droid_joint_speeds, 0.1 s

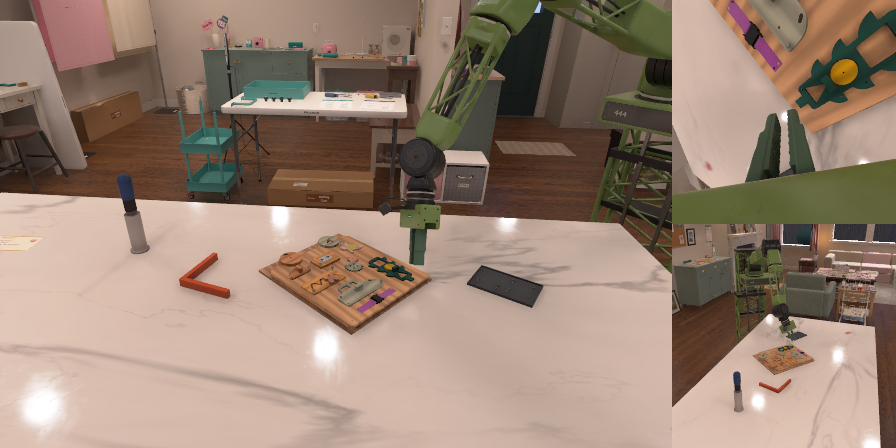R joints 7 67 84 62 25 -44, 1040 -21 59, 29 34 -89, -25 -87 -42, 11. Torso joints 816. Base. Camera 1653 574 593, -49 -74 -45, -83 55 0

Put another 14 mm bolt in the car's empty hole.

[0.08, -0.04, 0.35, 0.94, 0.37, 0.13, 0.89, 0.000, 0.000, 0.000, 0.00]
